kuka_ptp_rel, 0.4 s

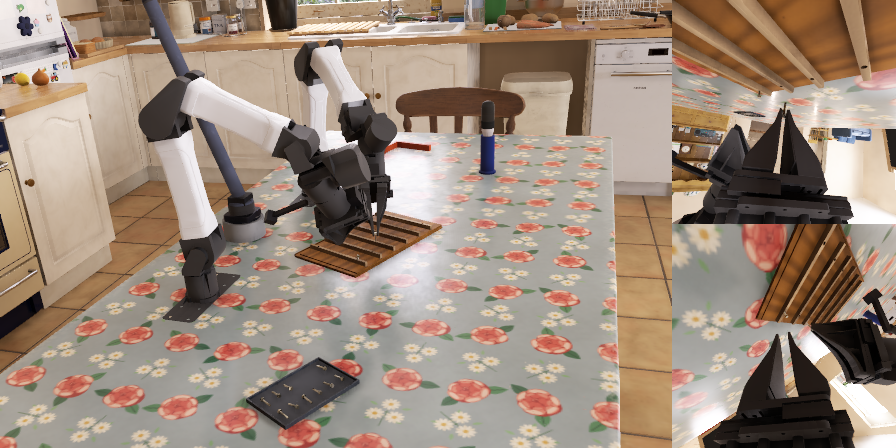R joints 9 -8 125 43 56 -4, 306 -169 849, 19 59 -78, -37 78 50, 12. L joints 46 15 110 12 72 -18, 348 -55 821, 22 -68 -70, 95 32 -1, 6. Camera 767 -1321 1389, -34 86 -38, 94 34 -7

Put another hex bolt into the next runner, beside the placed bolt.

R: PTP_REL {A1 3.99, A2 2.29, A3 -0.10, A4 -6.49, A5 9.90, A6 18.30}
L: PTP_REL {A1 0.69, A2 0.87, A3 1.59, A4 -2.90, A5 0.49, A6 0.22}
L: GRIP(3.3)
